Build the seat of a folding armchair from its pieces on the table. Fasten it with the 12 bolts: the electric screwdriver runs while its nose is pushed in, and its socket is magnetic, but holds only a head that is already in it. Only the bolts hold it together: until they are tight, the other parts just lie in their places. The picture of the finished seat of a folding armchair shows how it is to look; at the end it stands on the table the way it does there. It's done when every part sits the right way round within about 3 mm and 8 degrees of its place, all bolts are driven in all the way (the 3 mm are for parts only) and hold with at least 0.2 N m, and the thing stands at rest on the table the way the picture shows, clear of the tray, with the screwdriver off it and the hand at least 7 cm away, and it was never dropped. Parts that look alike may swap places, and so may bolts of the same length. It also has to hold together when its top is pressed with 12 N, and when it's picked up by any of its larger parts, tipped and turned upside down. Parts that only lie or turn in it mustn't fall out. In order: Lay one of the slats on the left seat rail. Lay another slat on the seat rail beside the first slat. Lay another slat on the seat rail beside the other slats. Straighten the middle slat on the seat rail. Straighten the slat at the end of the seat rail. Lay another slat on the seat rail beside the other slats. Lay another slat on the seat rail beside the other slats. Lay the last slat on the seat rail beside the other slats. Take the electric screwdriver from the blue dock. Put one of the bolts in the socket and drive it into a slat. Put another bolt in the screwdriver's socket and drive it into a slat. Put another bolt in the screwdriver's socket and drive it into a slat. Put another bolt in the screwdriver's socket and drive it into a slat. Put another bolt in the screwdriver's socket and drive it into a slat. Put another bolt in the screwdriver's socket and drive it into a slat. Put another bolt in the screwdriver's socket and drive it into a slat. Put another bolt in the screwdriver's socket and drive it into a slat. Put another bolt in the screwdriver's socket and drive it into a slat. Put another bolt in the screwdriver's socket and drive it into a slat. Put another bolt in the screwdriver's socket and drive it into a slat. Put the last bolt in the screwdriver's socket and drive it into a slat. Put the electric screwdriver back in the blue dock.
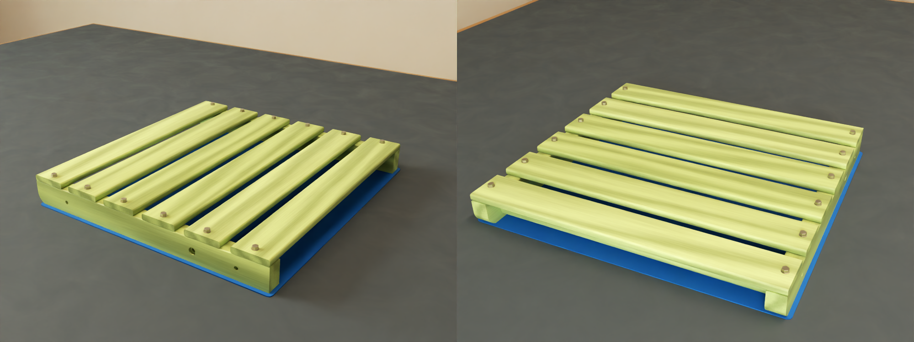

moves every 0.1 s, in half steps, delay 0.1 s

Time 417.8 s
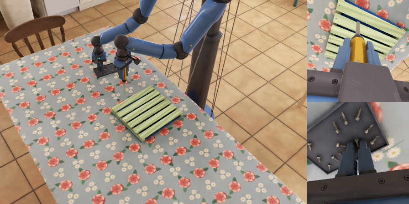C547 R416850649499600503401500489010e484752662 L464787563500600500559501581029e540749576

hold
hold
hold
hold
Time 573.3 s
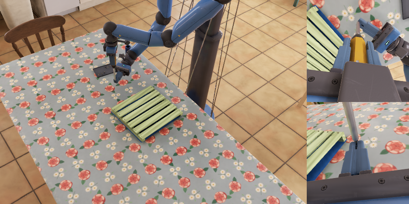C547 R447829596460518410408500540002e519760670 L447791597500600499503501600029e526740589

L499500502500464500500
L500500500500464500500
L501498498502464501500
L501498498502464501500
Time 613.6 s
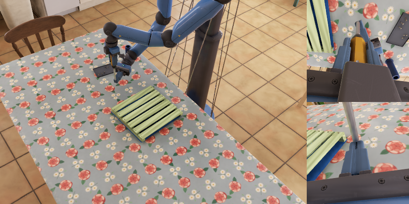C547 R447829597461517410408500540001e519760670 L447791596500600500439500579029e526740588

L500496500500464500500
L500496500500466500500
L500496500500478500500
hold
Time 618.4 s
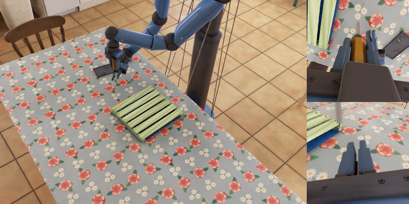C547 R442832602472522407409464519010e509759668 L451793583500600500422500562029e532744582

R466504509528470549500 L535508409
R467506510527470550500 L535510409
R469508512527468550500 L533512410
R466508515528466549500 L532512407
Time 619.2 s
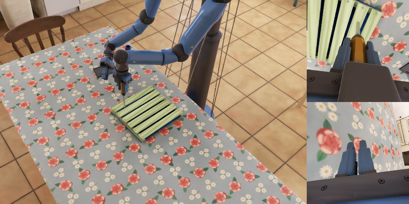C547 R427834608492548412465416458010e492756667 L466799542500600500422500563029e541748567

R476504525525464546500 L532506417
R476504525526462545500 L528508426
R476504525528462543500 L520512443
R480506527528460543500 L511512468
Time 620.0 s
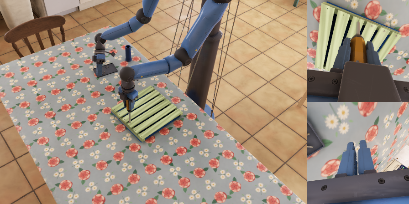C547 R417837620497577437552447433010e490755666 L473803521500600500422500562029e543748561

R491506536531456536500
R491506536531456536500 L500500500
R492506534530460533500 L501500498
R492510531527464530500
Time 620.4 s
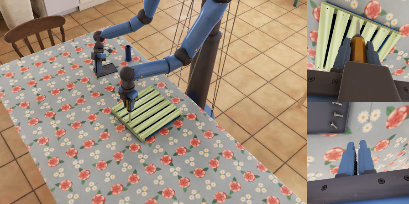C547 R415838628492589455583481447010e493756666 L473804522500600500422501562029e543748561

R495516524522472524500
R496522515513484512500
R497522508504494505500
hold
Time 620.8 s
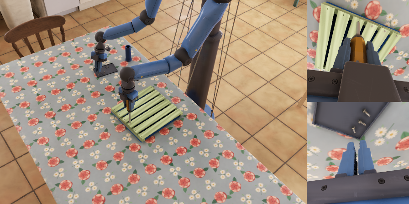C547 R413842632486593465593500462010e493756665 L474804521500600500422500562029e543748561

R500502500
hold
hold
hold
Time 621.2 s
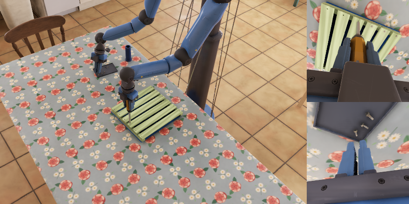C547 R413843632486593465593500462010e493756665 L473804521500600500422500562029e543748561

hold
hold
hold
hold
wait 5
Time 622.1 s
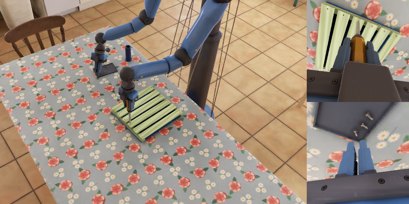C547 R413843632486593465592500462010e493756665 L474804521500600500422500562029e543748561

hold
hold
hold
hold
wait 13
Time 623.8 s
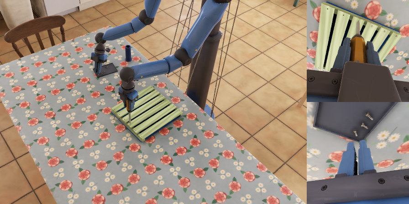C547 R413843632486593465592500462010e493756665 L474804521500600500422500562029e543748561

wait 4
R500504500 L502500501
R500516500 L502502501
R499520502 L502504501
R500518503 L500502500
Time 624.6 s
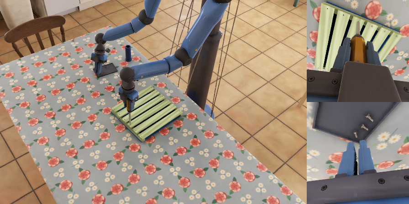C547 R413844632486593465592500462010e492756665 L474804521500600500422500562029e543748561

R499514502502500501500 L500502500
R500510500 L500504500
R502506501 L500504500
R502504501 L500504500
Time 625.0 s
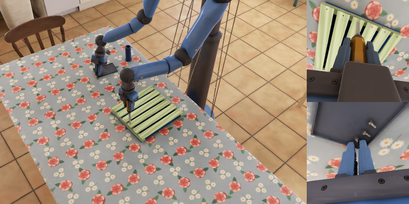C547 R413848632485593466593500462010e490755665 L473806521500600500422500562029e543748561

R500504500 L500502500
R501504498 L503500500
R501504498500500500490 L502498501
L499498504
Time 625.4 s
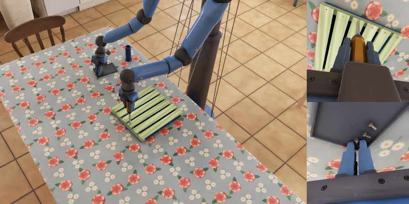C547 R413849632485593466593501462010e490755665 L474806521500600500422500562029e543748561

L498498503
L497500498
L498498496
L503496500
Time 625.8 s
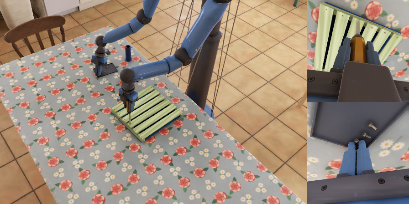C547 R413849632485593466593501462002e490755664 L473807521500600500422501562029e543747560

R500498500
R500488503 L499498504
R500484510
R504490518 L500498500
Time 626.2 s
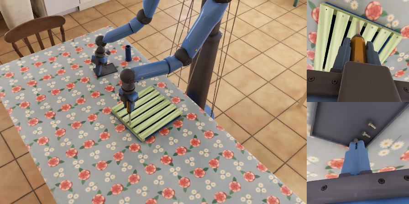C547 R413848632485593466593500462002e491755665 L473806521500600500422500562029e543748561

R505496524 L500498497
R504500525 L501498498
R502506521
R500512513
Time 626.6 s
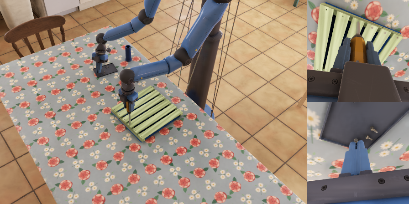C547 R414847638485593465593500462002e492756667 L473807521500600500422500562029e543748561

R500512507500500500514
R500506503500500500508
R500500500
hold
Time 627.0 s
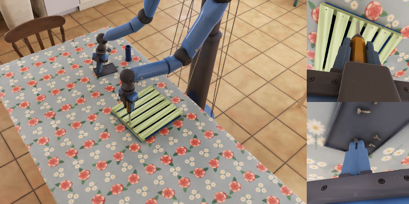C547 R414849639485593465593500462007e491755667 L473807521500600500422500562029e543748561

hold
hold
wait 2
R500500500504500498500
R500502500511500496500
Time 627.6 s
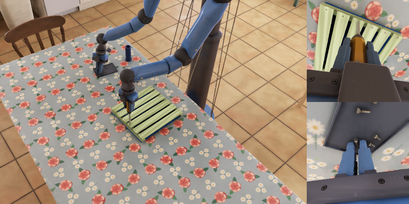C547 R414849639486593466593500462010e491755666 L473807521500600500422500562029e543748561

R500504500518500493500
R500504500526500489500
R502506501530500487500
R502504501528500489500
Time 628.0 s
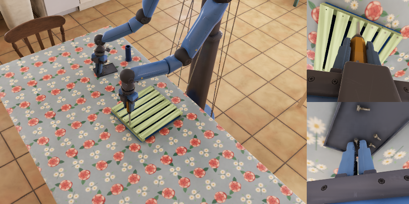C547 R414849639491597478593500462010e488754664 L474806521500600500422500562029e543748561

R502502501524500491500
R500502500518500493500
R500502500508500496500
R502502501503500500500
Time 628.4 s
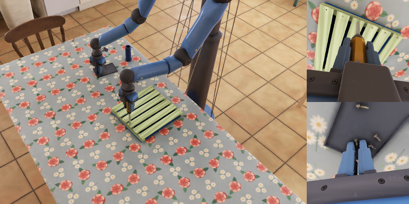C547 R414850639499600497593500462010e480750659 L473807521500600500422500562029e543748561

R502504501
hold
hold
R502504501498500499490
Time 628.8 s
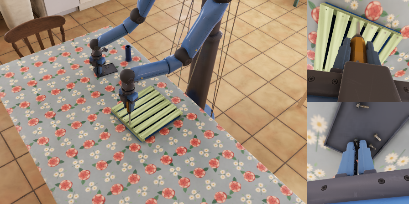C547 R414850639498600498593501462010e480750659 L474806521500600500422500562029e543748561

hold
R502504501500500500500
hold
hold
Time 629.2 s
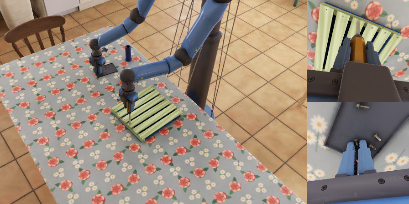C547 R414850639499600498593500462004e480750659 L474807521500600500422500562029e543748561

hold
hold
hold
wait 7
R500492503 L499500502
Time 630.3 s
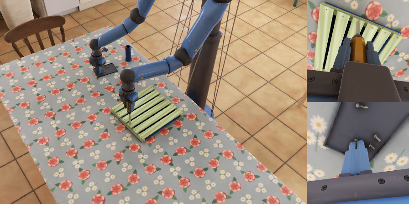C547 R414850639499600498593500462002e480750659 L474807521500600500422500562029e543748561

R503472502 L500504500
R508460496505490506500 L500508500
R513460490512478514500 L502508501
R519470482519468522500 L503510500
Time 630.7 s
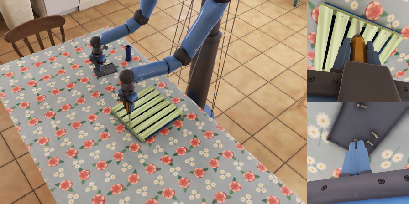C547 R415843638494600502595507470002e489754660 L473808521501600500422501562029e542747560

R522482474524458528500 L503510500
R522490471528452533500 L500510500
R523492472528452536500
R523492472528452533500 L500508500
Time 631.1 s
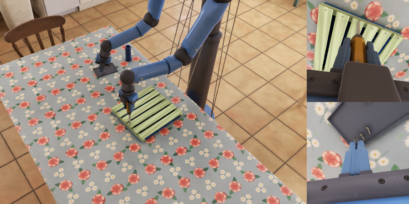C547 R421839632467593515595532507002e504758661 L473808521501600500422501562029e542747560

R524490471528452533500
R524490468528452533500 L502508501
R524490468528452533500 L502510501
R524490468528452533500
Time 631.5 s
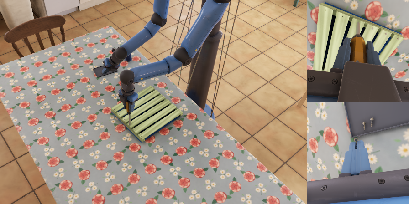C547 R426837625439578517574548547002e514759666 L473808521500600499422501562029e542747560

R527490468528452533500
R529488464528450533500
R530486463528450533500
R530486463528452533500
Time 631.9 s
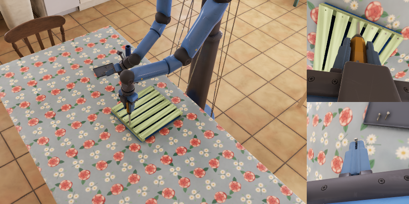C547 R432835619420560506543549576002e519760670 L473808521501600500422501562029e542747560

R527488460526452535500 L500510500
R528488459528452533500
R531488458529452534500 L502508501
R531488458529452534500 L502508501
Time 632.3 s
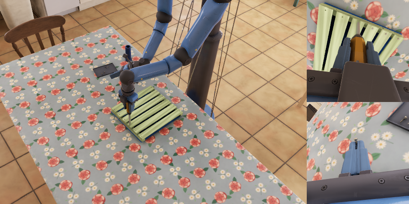C547 R440832609408536482494533594002e521759674 L473808521501600500422501562029e542747560

R534488458528450533500
R534490458526452532500
R532490461524456531500
R518492469519468522500 L500510500
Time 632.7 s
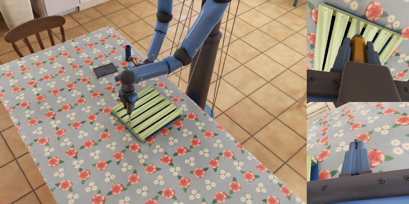C547 R447830601412521458460510591002e521759675 L473809521500600499422501562029e543747560

R501496478510482513500
R492498487504492505500
R493498492
hold
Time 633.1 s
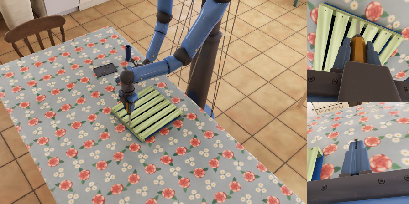C547 R448829597416517449448500585002e521759674 L473809521501600500422501562029e542747560

L502510501
R498500499
R497500498
hold
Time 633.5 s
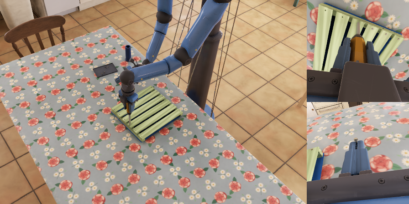C547 R447829597416517449448500586002e521759674 L473809521501600499422501562029e542747560

R498500499
hold
L500510500
hold
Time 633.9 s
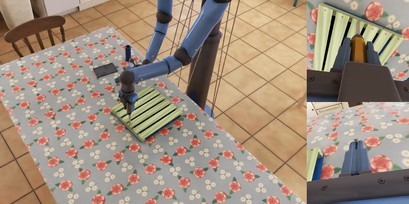C547 R447829596416517449448500586002e521759674 L473809521501600500422501562029e542747560

hold
hold
hold
L502510501
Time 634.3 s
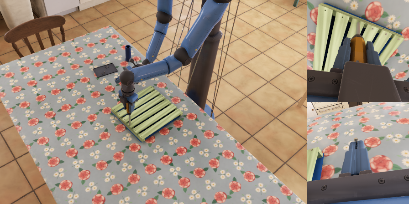C547 R447829596416517449448500586002e521759674 L473809521501600500422501562029e542747560

hold
hold
hold
hold
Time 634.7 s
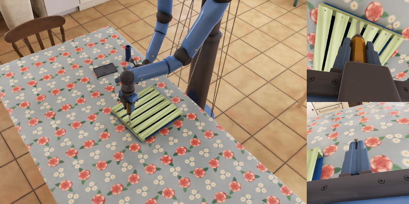C547 R447829596416517449448500586002e521759674 L473809521501600499422501562029e542747560

hold
hold
hold
hold
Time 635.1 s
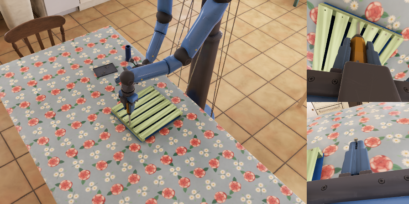C547 R447829596416517449448500586002e521759674 L473809521501600500422501562029e542747560

hold
L502498501
L502480501
L496468512
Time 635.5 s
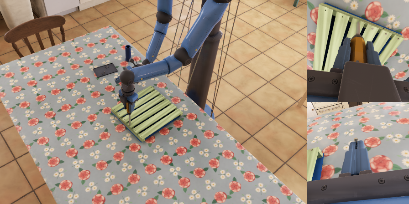C547 R447829596416517449448500586002e521760674 L473808521500600499422500562029e543748561

L488460533
L480466557
L474470575
L469474584
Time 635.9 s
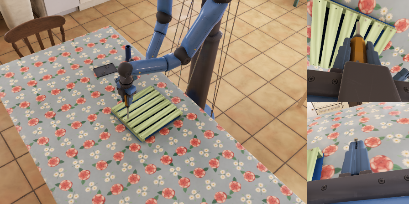C547 R447829596416517449448500586002e521759674 L469800533500600499422501562029e542748565

L467478588
L467480588
L467478588
L469476589
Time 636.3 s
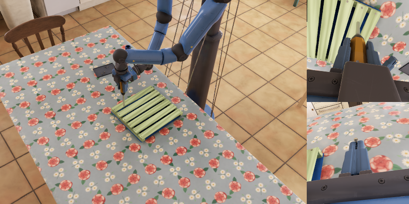C547 R447829596416517449448500586002e521759674 L462796552501600499422501562029e538748572

L470476590
L470478590
L470478590
L470476587
